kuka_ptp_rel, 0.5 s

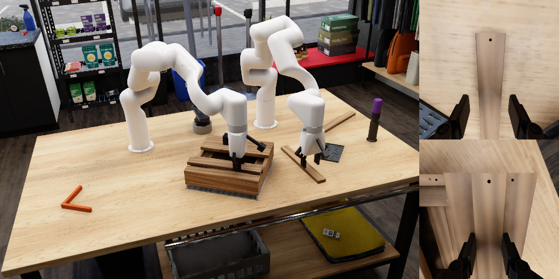R joints 38 30 -2 94 1 57 -21, 544 17 125, 0 0 -100, 82 -57 0, 37. L joints 33 20 -34 127 19 38 -9, 532 337 53, 0 0 -100, 9 -100 0, 56. Camera 1753 -376 946, -85 20 -49, 26 96 -6

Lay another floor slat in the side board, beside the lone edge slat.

R: PTP_REL {A1 -0.13, A2 0.52, A3 0.04, A4 0.42, A5 0.01, A6 -0.93, A7 -0.11}
R: GRIP(0.0)
